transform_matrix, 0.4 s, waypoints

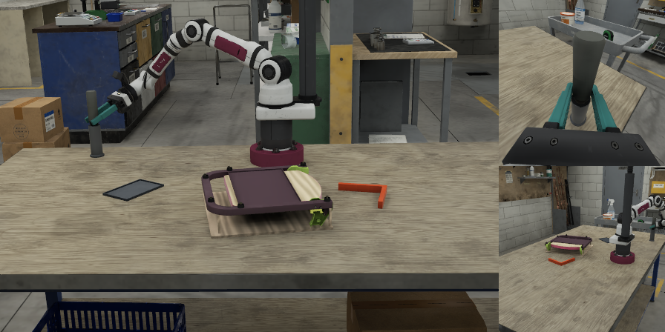R -78 -609 124, 61 -67 -42, -74 -67 0, 34. Camera 2108 45 635, -95 -6 -29, -5 100 -3
matrix: 0.282 -0.744 0.606 -0.078 -0.316 -0.668 -0.674 -0.609 0.906 -0.002 -0.424 0.124; gripper: 0.034

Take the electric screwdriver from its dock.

matrix: 0.282 -0.745 0.605 -0.077 -0.315 -0.667 -0.675 -0.610 0.906 -0.001 -0.423 0.156; gripper: 0.000
